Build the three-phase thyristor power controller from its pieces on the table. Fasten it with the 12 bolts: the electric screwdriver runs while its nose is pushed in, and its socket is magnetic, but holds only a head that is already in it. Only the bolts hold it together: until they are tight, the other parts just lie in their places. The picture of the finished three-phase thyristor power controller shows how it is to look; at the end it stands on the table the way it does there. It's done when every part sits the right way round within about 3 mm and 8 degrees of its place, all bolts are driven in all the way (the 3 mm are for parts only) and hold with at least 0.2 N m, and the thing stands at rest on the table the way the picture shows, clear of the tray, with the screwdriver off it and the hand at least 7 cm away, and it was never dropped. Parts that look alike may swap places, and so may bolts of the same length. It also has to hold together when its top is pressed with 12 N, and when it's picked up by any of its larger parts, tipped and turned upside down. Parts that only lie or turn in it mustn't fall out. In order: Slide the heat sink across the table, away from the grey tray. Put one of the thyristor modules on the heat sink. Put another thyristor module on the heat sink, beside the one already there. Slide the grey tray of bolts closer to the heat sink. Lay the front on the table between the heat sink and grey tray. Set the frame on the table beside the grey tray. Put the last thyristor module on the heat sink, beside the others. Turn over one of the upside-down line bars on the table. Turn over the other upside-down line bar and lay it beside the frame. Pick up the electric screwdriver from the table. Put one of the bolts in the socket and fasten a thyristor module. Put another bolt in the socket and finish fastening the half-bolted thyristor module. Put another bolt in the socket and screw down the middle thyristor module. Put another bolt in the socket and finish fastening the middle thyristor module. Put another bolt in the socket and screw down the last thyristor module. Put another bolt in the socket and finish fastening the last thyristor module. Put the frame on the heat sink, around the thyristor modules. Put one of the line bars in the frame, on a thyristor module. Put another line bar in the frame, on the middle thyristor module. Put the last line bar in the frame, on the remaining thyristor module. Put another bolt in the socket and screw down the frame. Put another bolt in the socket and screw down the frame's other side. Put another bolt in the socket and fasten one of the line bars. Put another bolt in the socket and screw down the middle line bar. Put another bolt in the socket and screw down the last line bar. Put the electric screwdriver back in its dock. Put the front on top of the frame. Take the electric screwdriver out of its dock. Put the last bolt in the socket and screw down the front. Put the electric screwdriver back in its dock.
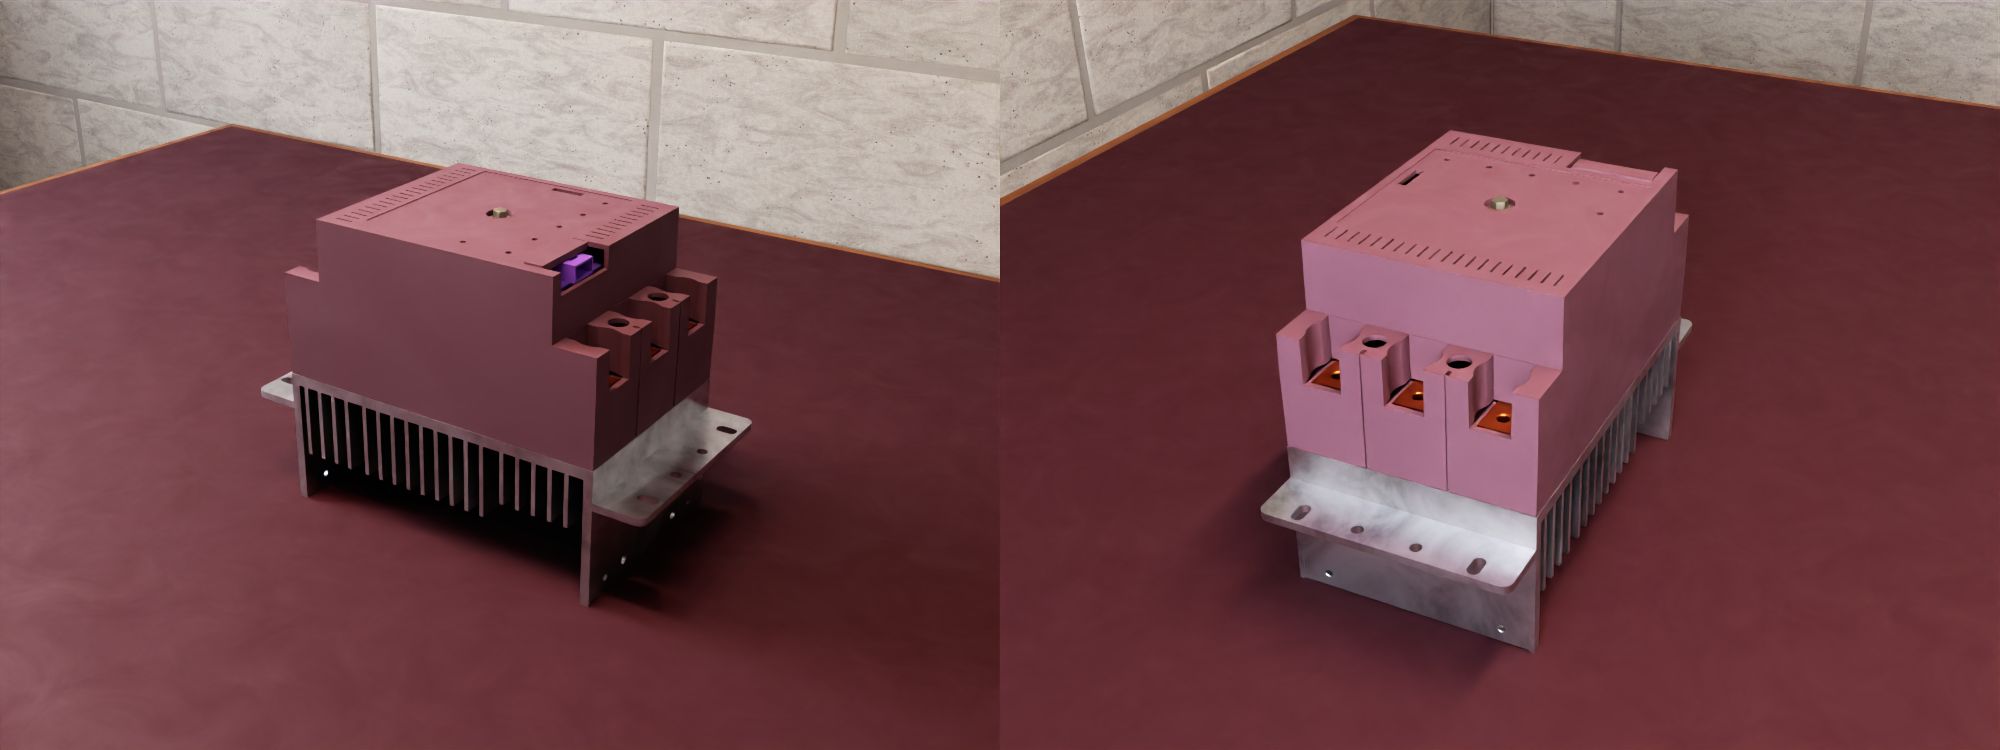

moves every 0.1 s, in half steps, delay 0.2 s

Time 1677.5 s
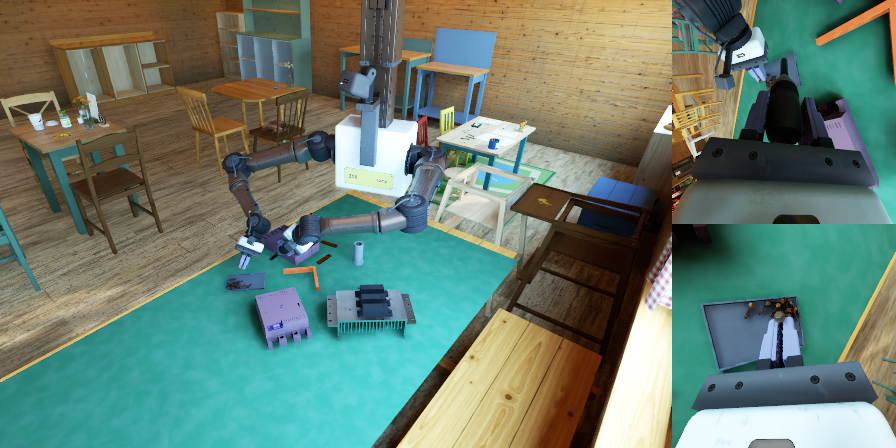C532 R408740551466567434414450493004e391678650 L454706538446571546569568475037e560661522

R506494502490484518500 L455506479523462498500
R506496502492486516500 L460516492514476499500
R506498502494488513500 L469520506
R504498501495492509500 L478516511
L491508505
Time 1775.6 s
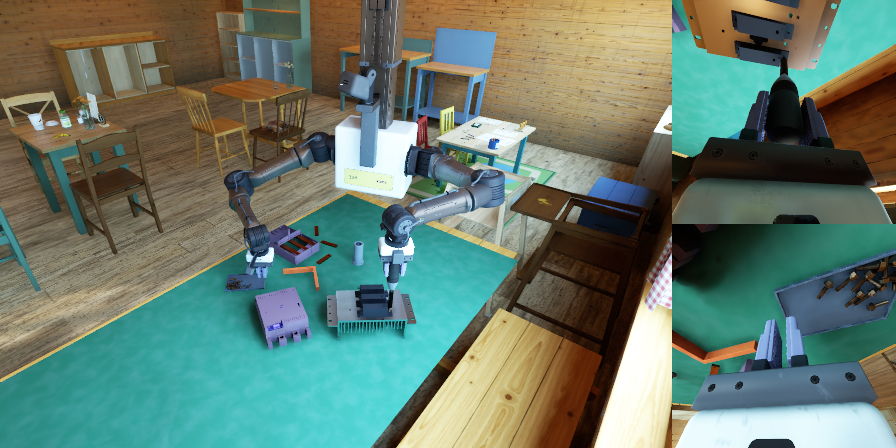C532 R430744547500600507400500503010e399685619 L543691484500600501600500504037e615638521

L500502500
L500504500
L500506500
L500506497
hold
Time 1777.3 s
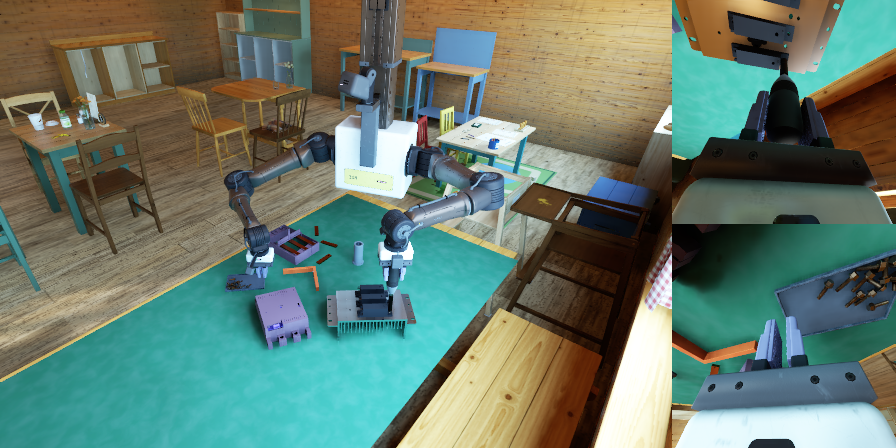C532 R430744547500600506400500503010e399685619 L543695484501600501600499504037e615640520

L500508500
hold
hold
L499508502
L499510502
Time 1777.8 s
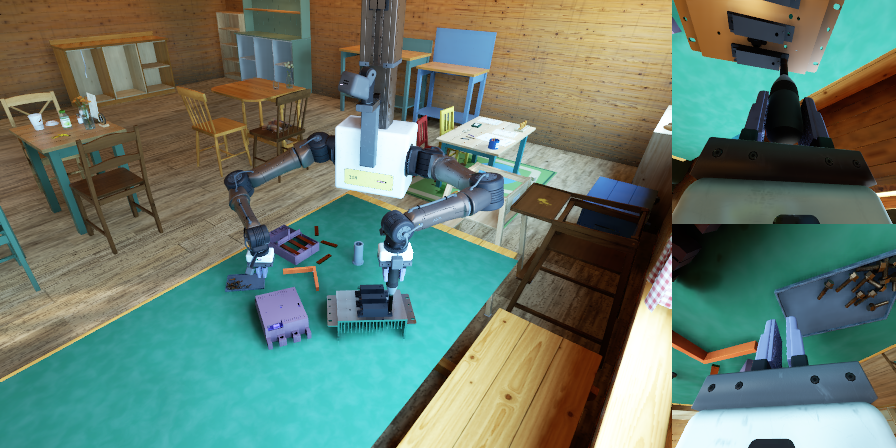C532 R430744547500600507400500503010e399685619 L543695484501600501600499504037e615640520

hold
hold
L500510500
hold
hold
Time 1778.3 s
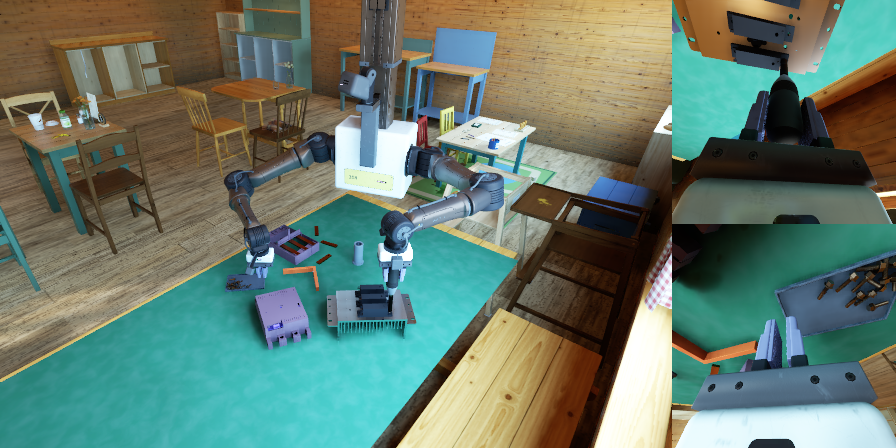C532 R430744547500600506400500503010e399685619 L543696484501600501600499504037e615640520

hold
hold
hold
hold
hold
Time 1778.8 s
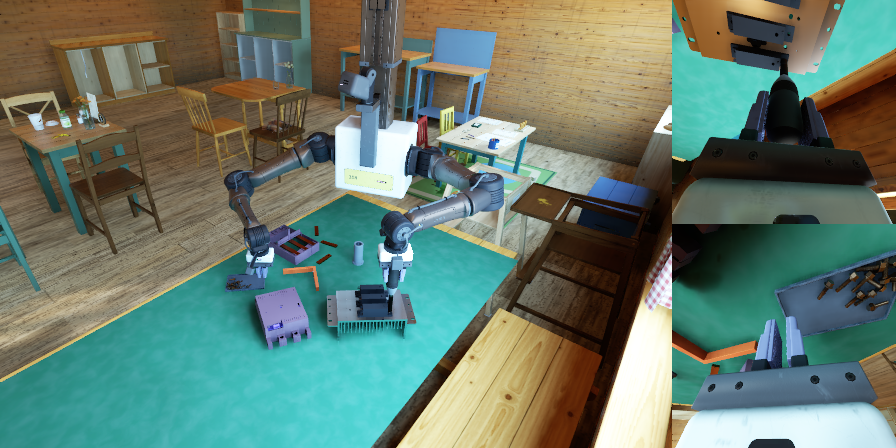C532 R430744547500600506400500503010e399685619 L543696484501600501600499504037e615641520

L500510500
hold
hold
hold
L500510500
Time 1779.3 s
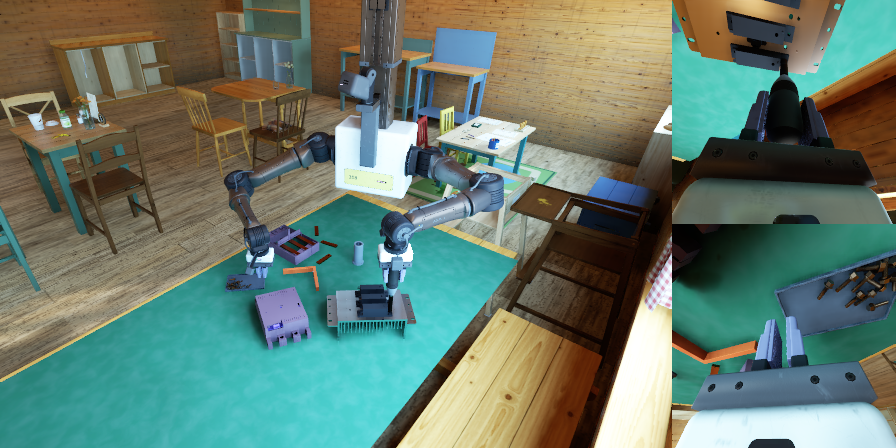C532 R430744547500600506400500503010e399685619 L543696484501600501600499504037e615641520

hold
L499510502
hold
hold
hold
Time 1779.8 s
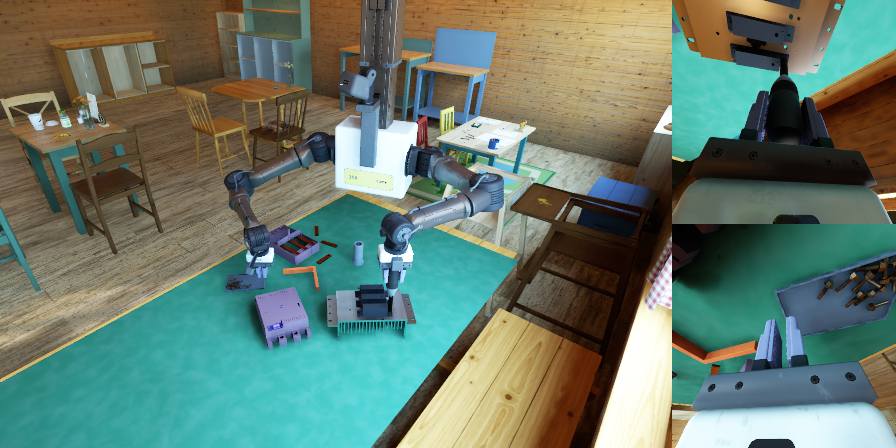C532 R430744547500600506400500503010e399685619 L543696484501600501600499504037e615641520

hold
hold
hold
hold
hold
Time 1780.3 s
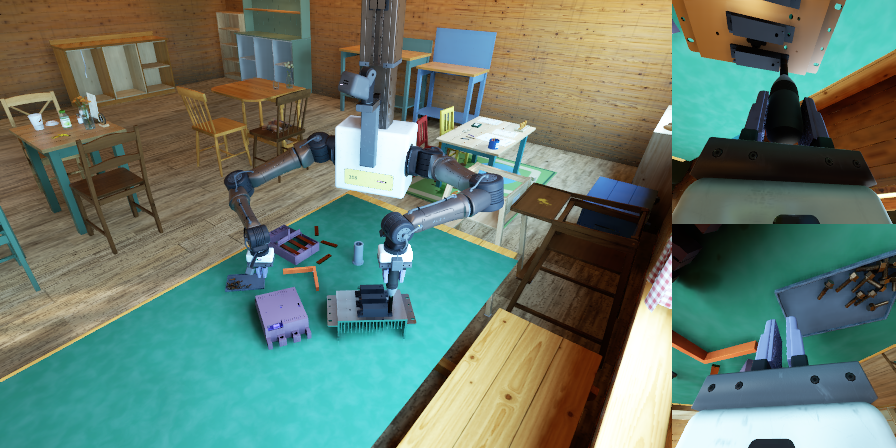C532 R430744547500600506400500503010e399685619 L543697484501600501600499504037e615641520

L498508499
hold
hold
L499508502
hold
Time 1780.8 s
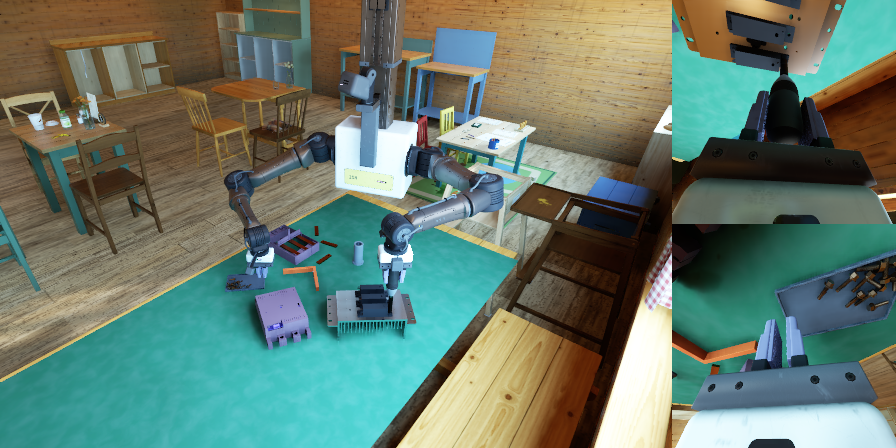C532 R430744547500600506400500503010e399685619 L543697484501600502600499504037e615641520

L497508500
hold
hold
hold
hold
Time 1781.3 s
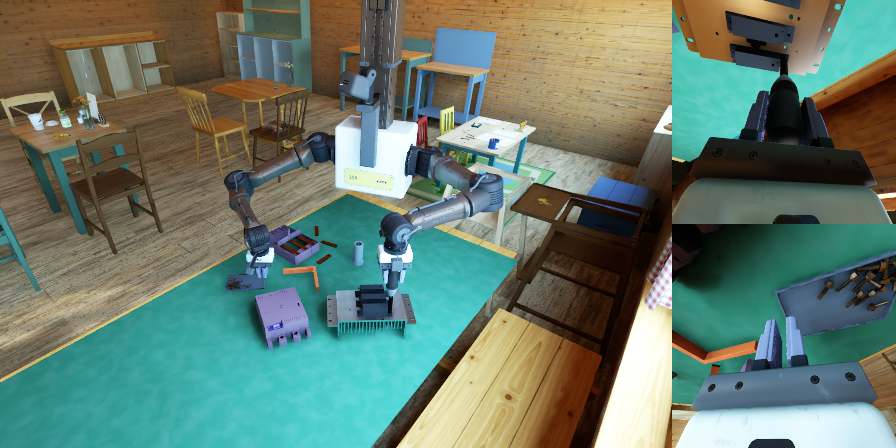C532 R430744547500600506400500503010e399685619 L543697484501600501600499504037e615641520

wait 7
L499498502
L499482502
L498456499e502474504
L498416499
L500416497
L500454500
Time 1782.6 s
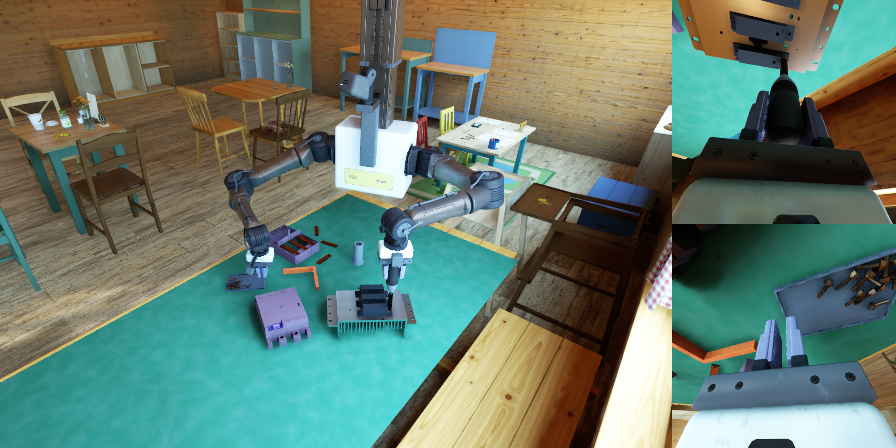C532 R430744548500600507400500503010e399685619 L543693484501600501600499504037e615639520

hold
hold
hold
L500498497
hold
